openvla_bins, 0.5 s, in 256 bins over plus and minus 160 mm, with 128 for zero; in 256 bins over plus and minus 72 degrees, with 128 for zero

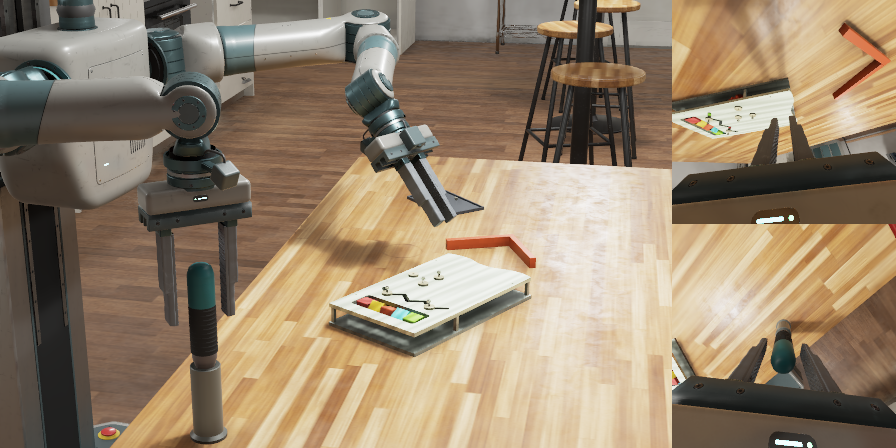R -169 106 1396, 1 95 32, -91 14 -39, 62. L 184 -14 1937, 48 85 -23, 73 -24 64, 20. Base. Camera 720, -1 -95 -32

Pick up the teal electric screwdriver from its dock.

128 130 128 128 128 128 123 142 103 202 126 74 113 40 128 128 128
